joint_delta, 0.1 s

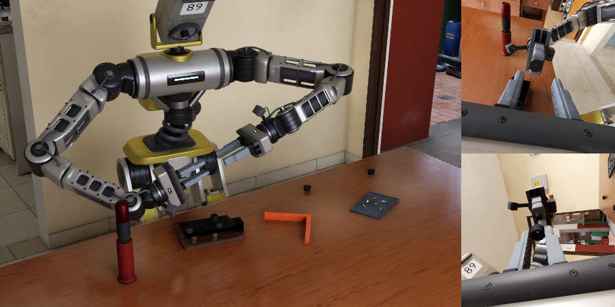R joints 41 52 -71 97 6 57 -36, 392 -68 195, 0 94 34, 0 34 -94, 21. L joints 84 51 -97 116 -37 27 -68, 388 -1 213, 0 -93 -36, -100 0 -1, 42. Torso joints 366. Base. Camera 1903 -668 916, -84 38 -39, 41 91 0

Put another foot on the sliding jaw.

R518518495496462490489496 L546543470508475577459500 T498 B500500500
